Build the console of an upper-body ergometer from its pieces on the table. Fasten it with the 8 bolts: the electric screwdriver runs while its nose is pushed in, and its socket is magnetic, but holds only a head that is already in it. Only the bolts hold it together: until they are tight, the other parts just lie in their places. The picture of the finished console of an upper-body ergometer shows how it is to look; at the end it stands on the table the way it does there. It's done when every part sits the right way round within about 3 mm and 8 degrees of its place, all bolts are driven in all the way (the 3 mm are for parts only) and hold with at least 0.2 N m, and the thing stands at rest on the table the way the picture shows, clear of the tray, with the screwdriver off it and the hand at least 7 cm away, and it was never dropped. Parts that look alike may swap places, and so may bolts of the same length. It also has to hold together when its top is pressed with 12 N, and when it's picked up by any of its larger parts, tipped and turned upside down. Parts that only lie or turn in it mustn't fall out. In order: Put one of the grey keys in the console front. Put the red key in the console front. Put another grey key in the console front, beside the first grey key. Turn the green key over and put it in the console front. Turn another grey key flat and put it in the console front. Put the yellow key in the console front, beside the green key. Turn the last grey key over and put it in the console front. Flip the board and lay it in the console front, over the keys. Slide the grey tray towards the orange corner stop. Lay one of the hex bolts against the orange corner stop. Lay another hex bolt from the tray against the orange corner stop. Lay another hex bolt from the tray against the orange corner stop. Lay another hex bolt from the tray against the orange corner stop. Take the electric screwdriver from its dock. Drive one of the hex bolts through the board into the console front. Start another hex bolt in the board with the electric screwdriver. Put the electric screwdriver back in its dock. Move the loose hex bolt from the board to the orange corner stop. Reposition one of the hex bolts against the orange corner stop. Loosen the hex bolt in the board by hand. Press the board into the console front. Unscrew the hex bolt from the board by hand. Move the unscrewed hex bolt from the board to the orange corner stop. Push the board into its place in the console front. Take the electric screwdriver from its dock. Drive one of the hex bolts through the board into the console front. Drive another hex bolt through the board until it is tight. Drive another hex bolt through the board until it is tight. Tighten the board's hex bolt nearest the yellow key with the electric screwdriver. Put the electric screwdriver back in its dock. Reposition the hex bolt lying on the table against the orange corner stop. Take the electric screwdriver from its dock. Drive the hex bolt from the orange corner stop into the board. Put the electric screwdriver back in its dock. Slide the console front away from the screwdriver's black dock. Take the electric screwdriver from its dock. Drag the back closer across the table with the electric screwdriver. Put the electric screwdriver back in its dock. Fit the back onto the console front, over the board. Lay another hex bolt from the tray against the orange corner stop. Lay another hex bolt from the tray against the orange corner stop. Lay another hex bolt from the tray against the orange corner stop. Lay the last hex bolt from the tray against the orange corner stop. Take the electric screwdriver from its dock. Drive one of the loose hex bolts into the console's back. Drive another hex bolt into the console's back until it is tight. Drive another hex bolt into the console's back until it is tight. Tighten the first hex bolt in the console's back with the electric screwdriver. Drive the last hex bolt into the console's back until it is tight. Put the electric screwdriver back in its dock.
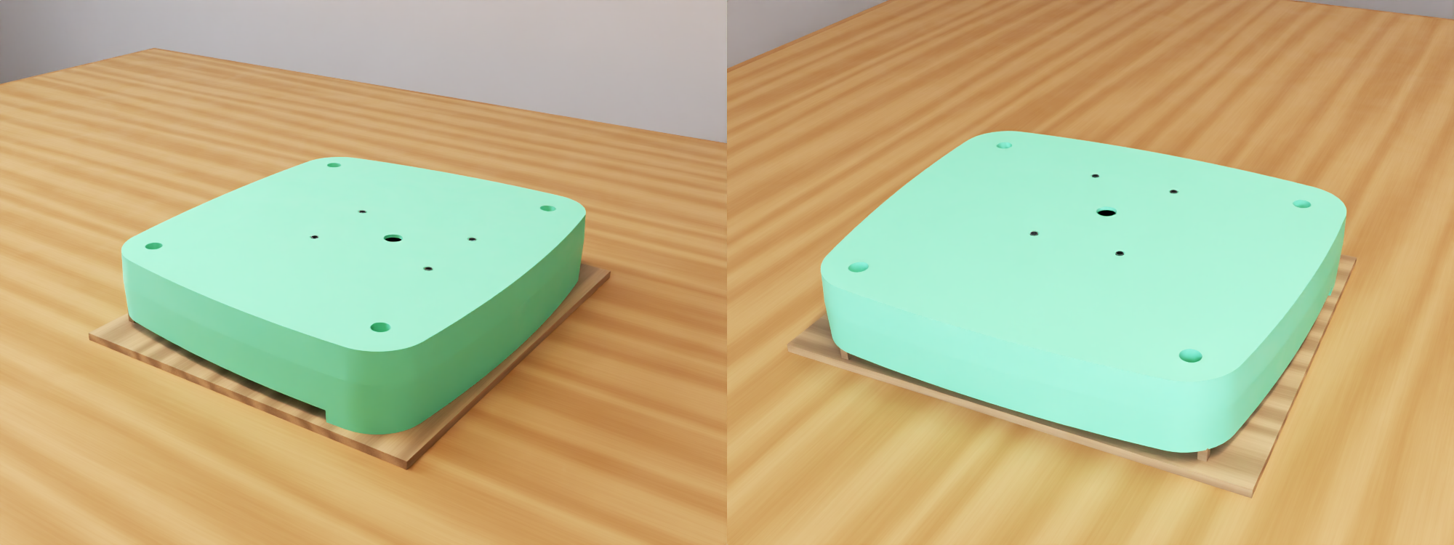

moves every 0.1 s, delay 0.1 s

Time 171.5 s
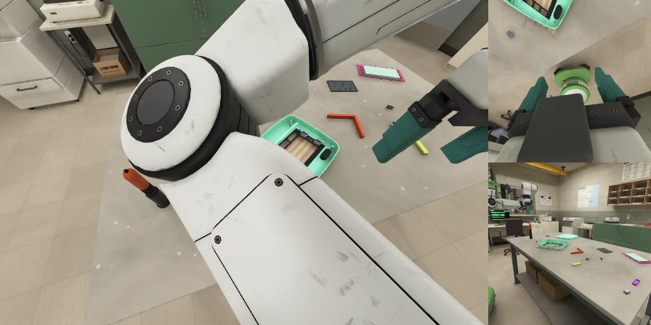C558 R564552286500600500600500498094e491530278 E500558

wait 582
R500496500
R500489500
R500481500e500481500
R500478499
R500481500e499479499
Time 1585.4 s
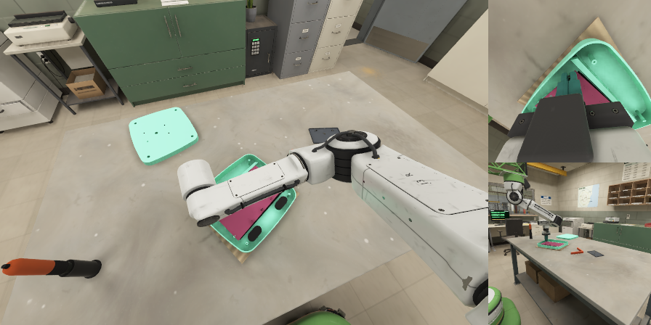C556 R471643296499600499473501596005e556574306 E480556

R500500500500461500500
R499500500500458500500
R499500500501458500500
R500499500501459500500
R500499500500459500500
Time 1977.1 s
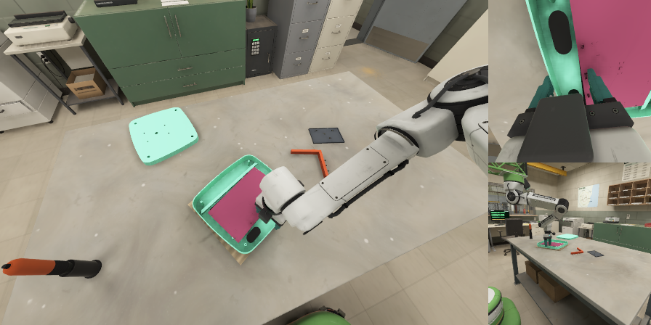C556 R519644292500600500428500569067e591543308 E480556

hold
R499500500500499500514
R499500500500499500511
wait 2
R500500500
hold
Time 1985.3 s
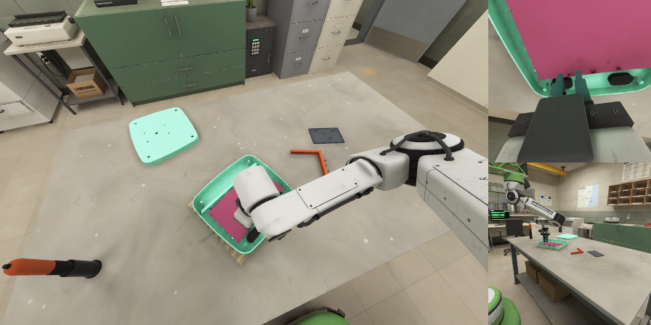C556 R503637288500600500566500575022e588571300 E480556

hold
hold
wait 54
R499502500500500500493
R499508499
R499512499
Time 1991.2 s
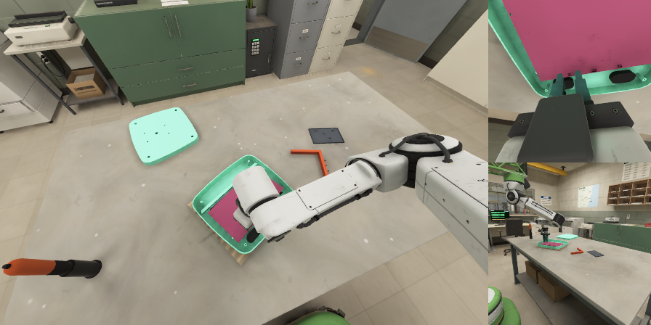C556 R503638288500600500566500575022e588572300 E480556

R500513500
R500509500
R500505500
hold
hold
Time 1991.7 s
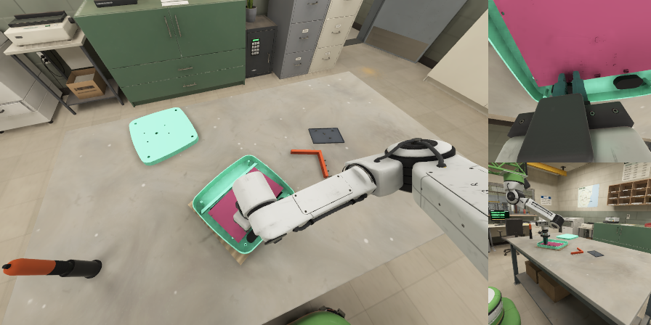C556 R503643288500600500566500575015e587574298 E480556

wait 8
R500502500
R500503500
R500504500
R500504500
R499504500
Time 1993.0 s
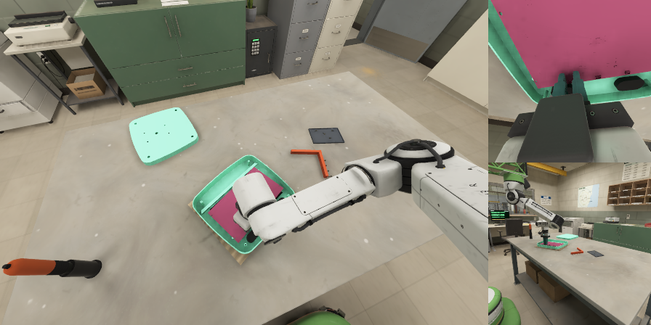C556 R503644288500600500566500575015e587574298 E480556

R500500500
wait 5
R500500500500500500485
hold
hold
hold
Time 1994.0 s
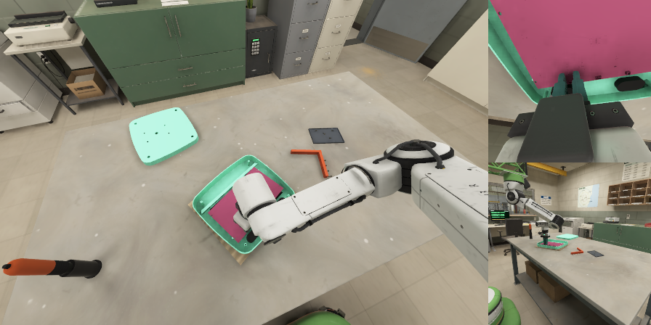C556 R503644288500600500566500575015e587574298 E480556

hold
hold
hold
hold
hold
hold
hold
hold
hold
R500499500
R500498500
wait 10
R500497500
hold
R500496501
hold
hold
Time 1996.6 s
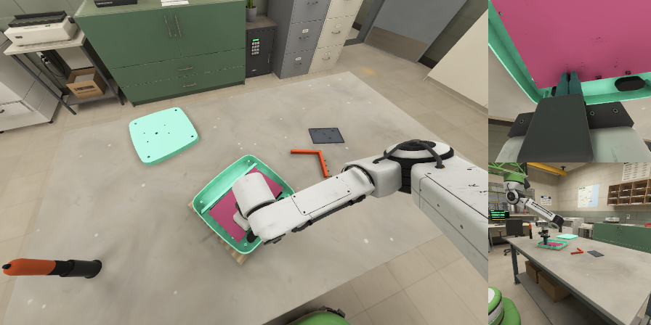C556 R503644288500600500566500575006e587574298 E480556

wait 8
R500497500
R500496500
hold
R500497500
R500497500
hold
R500497500
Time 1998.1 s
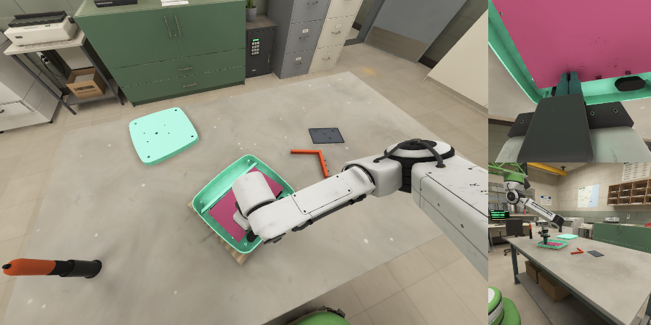C556 R503643289500600500566500575006e587574298 E480556

hold
hold
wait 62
R500499499
hold
R500499500
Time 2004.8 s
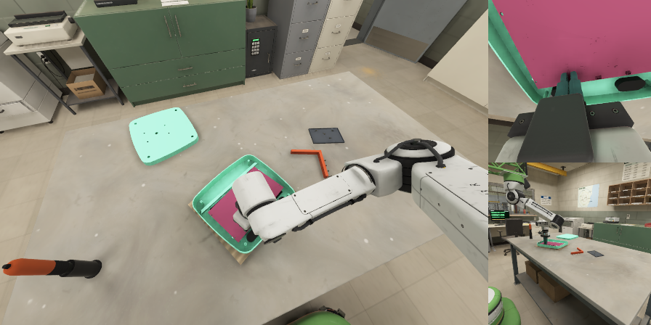C556 R503643289500600500566500575006e587574298 E480556

R500499500499500500500
R501500500
hold
R501499500
R500499500
